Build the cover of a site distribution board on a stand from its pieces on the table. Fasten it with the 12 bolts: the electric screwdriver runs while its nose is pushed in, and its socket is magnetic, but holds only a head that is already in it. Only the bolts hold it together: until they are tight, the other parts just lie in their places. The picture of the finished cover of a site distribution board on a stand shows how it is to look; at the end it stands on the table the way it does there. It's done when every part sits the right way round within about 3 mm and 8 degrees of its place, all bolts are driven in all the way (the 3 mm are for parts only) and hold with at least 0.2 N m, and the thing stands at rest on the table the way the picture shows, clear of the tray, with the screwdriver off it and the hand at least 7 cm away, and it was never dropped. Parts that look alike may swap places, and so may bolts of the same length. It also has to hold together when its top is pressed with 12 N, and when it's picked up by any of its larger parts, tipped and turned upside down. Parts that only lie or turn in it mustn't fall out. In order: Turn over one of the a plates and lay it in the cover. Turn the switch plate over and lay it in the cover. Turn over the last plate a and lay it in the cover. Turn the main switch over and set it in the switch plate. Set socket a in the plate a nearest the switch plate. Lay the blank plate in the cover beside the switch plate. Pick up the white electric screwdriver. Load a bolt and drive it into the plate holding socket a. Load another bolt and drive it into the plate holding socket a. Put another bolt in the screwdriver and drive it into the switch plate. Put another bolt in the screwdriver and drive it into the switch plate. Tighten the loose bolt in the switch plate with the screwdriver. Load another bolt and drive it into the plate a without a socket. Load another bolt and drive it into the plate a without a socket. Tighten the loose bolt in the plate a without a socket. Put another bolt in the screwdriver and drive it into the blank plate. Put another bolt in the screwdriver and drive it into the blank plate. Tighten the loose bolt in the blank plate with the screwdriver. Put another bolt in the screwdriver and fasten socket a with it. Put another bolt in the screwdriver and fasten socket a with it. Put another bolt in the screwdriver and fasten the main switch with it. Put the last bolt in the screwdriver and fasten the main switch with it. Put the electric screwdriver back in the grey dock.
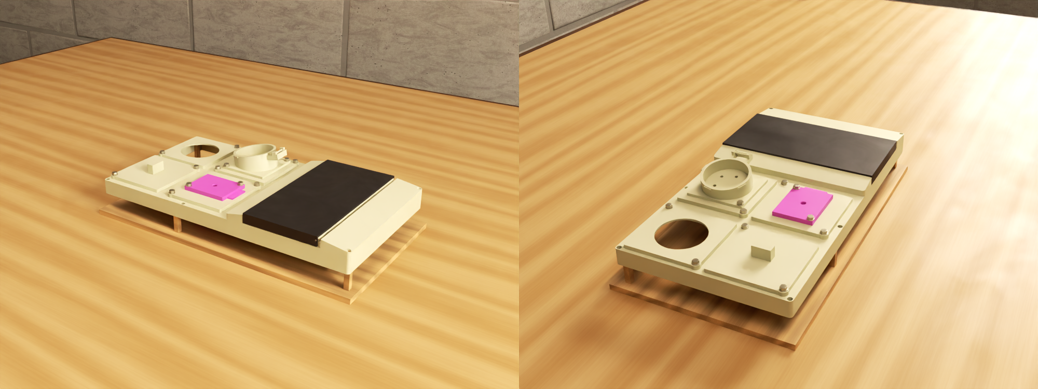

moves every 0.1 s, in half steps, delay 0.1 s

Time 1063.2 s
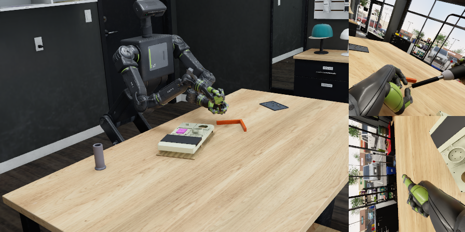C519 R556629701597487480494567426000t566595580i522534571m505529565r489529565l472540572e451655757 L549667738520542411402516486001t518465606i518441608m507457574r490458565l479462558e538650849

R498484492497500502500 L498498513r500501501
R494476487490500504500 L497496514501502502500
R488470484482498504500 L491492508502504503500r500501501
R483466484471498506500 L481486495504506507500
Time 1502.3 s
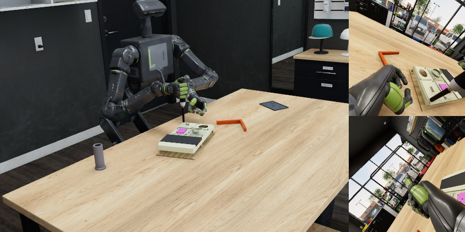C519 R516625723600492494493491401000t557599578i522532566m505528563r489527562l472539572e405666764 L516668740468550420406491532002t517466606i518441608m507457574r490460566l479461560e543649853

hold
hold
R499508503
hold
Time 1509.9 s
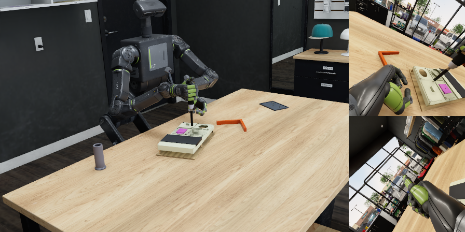C519 R526621701599491488487492401000t564595580i522532566m505528563r489527562l472539571e417660754 L516667740468551420406491532002t517466606i518441608m507457574r490460566l479461560e543649853

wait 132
L503498505500498500500
R500498504 L511498510503496501500
R499500503 L525498522504492500500
R499502503 L543498535509488499500e521492520
R499504503 L557502547514484501500
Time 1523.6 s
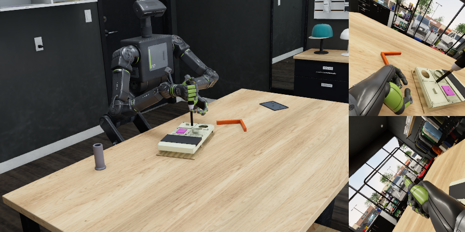C519 R526622701599491488487492401000t564595580i522532566m505528563r489527562l472539571e417661754 L520668743472553420404490527002t517466606i518441608m507457574r490460566l479461560e546648856

R499506503 L567504555516480499500e528488530
R499506503 L572504559516476499500
R500506504 L572502559516476499500e524488532
R500506504 L571502558517478501500
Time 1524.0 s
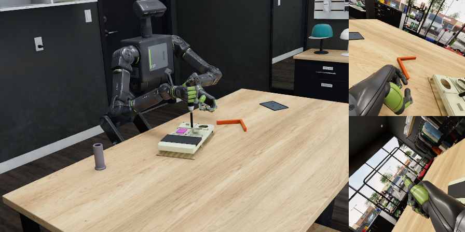C519 R526624701599491488487492401000t564595580i522532566m505528563r489527562l472539571e417661755 L536669755484562423401487510002t517466606i518441608m507457574r490460566l479461560e551646863

L574498555517478501500
R501504502 L578498558518476498500e524482528
L578500558518476498500
R499506503 L575504557517476501500
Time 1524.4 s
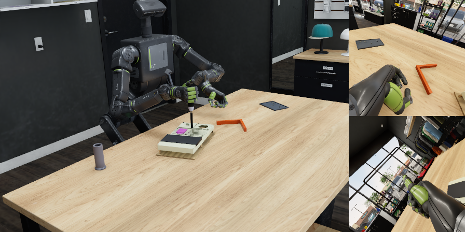C519 R526624701599492488487492401000t564595580i522532566m505528563r489527562l472539571e417662755 L553670768497572430401487491002t517466606i518441608m507457574r490460566l479461560e556643870

L577506561517476501500e520482528
R500504500 L579508560518476498500
R500504500500500500500 L582506557518476498500
R498506501 L583506555519476500500e514482519
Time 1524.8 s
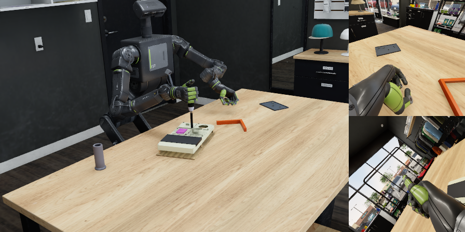C519 R526625701599492488487492401000t564595580i522532566m505528563r489527562l472539571e417662755 L570672781509580441405490472002t517466606i518441608m507457574r490460566l479461560e560640876

L582502553519476500500
R498506501 L579500552519476500500
L578500555516476499500e512480512
L577498556516476499500
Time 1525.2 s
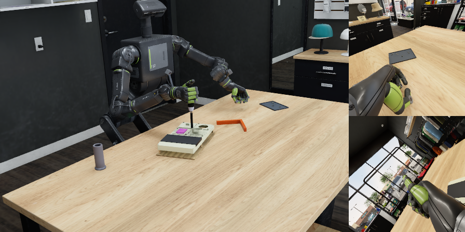C519 R526625701599492488487492401000t564595580i522532566m505528563r489527562l472539571e417662755 L589673793517588455411494454002t517466606i518441608m507457574r490460566l479461560e563635879

R498506501 L574500555519476500500
L577502556519476500500
R498508501 L574506555516478499500
L576508559516478499500e508482498
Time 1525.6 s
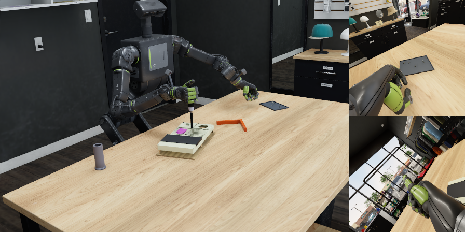C519 R526625701599492488487491401000t564595580i522532566m505528563r489527562l472539571e417662756 L606674806524593471421501439002t517466606i518441608m507457574r490460566l479461560e564633880

L577506556518476498500
L575502553518476498500
R497508499 L563504548516480499500
R497508499 L547504539511486498500
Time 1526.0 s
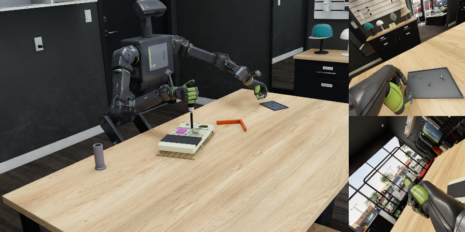C519 R526625701599492488488491401000t564595580i522531566m505528563r489527562l472539571e417662756 L622676818527595487433509427002t517466606i518441608m507457574r490460566l479461560e565629877

L530502526506490499500
L516498514504494500500
R497508499l500499498
L498498501
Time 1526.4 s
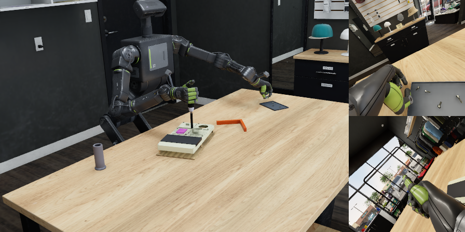C519 R526625701599492488488491401000t564595580i522531566m505528563r489527562l472539571e417662756 L629677824528596493437513423002t517466606i518441608m507457574r490460566l479461560e565629876

R497510499
hold
hold
hold
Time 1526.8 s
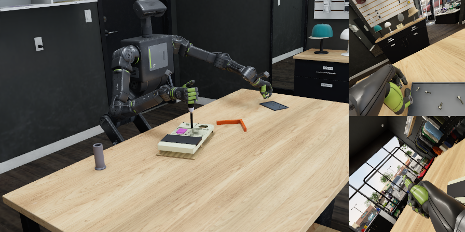C519 R526625701599492488488491401000t564595580i522531566m505528563r489527562l472538571e417662756 L629677824528596494437513423002t517466606i518441608m507457574r490460566l479461560e565629876

hold
hold
hold
hold
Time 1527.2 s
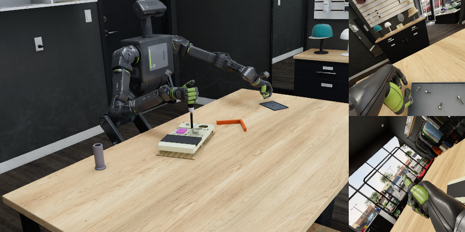C519 R526625701599492488487491401000t564595580i522531566m505528563r489527562l472538571e417662756 L629677824528596494437513423002t517466606i518441608m507457574r490460566l479461560e565629876

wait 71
R497506499 L500498500
R498502501 L502500496
R498498501 L506506491
R496496500 L512514485500498500500
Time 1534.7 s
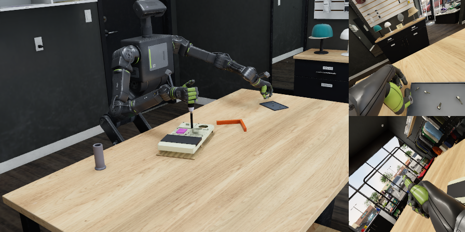C519 R526625701599492488487491401000t564595580i522531566m505528563r489527562l472538571e417662756 L629678823528596494437513423002t517466606i518441608m507457574r490460566l479461560e565629874

R496498498503500498500 L514518484
R495500489508500498500 L509518488
R494500478514500496500 L505516492499500498500
R491500466521500496500e495482477 L500514496
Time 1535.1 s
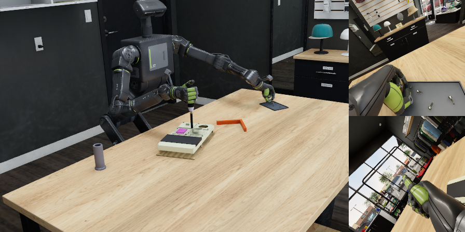C519 R525624699599491488488496401000t564595580i522531566m505528563r489527562l472538571e417661755 L632682820528596494438513422002t517466606i518441608m507457574r490460566l479461560e563629869

R487502456527500495500 L498510497
R487502456529500494500e493474474 L498506501
R487504456527500495500 L498502501
R489508460525500494500 L499502503
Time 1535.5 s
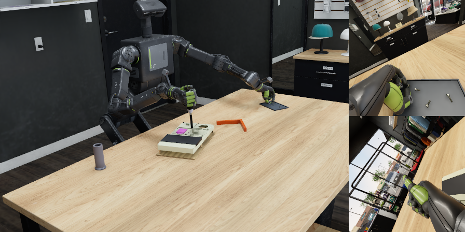C519 R523625689598490486488518402000t564595580i522531566m505528563r489527562l472538571e415655749 L632684819529596493438513422001t518465606i518441608m507457574r490460566l479461560e562630868

R491508466523500495500e496480482 Lt500497501i500505500
R495506477515500498500 Lt500497501
R499502487509500499500 Lt500497501i501505500
R499496494 Li501505500
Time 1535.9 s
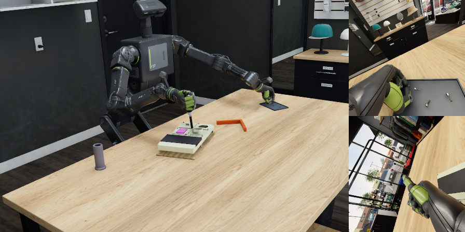C519 R522627683598489485489531406000t564595580i522532566m505528563r489527562l472538571e415652746 L632684819529596493438513423000t518462606i519445608m507457574r490460566l479461560e562630868

R498490497 Lt500499501
R498482497 Lt500498501
R499476498 Lt500501500i500501499m500500499l500500499
R498478501 Lt500500499i500502498m500500497r500500497l500500498
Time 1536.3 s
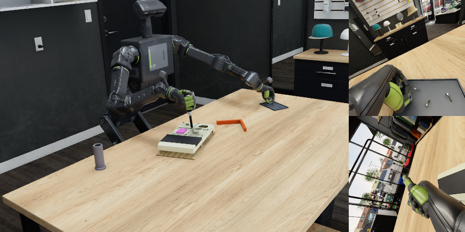C519 R522625681598488485489531406000t564596580i522532566m505528563r489527562l472538571e415651745 L632684819529596493438513423000t518461606i519448608m507457574r490460566l479461560e562630868

R498480504 Lt500498499i500504498l500500497
R499474506e500488488 Lm500500497r500500497
R500470504 Lm500500497r500500497l500500498
R501474502 Lm500500497l500499498
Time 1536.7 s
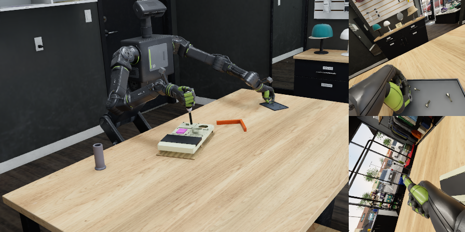C519 R521621682598488485489531406000t564595580i522532566m505528563r489527562l472538571e415649743 L632684819529596493438513422000t518461606i519448608m507456571r490460563l479460557e562630868

R501482502 Lm500500497r500499498
R499490503 L499498503l500499498
L501496502r500499499
R499496503 L501490502e502488496
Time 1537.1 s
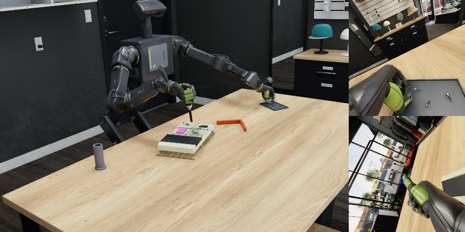C519 R522619681598488485489531406000t564595580i522532566m505528563r489527562l472538571e415648742 L632684819529596494438513422000t518461606i519449608m507456568r490459561l478459554e562630868

L501482502
L499478503t500497498
L497480502
L498480501
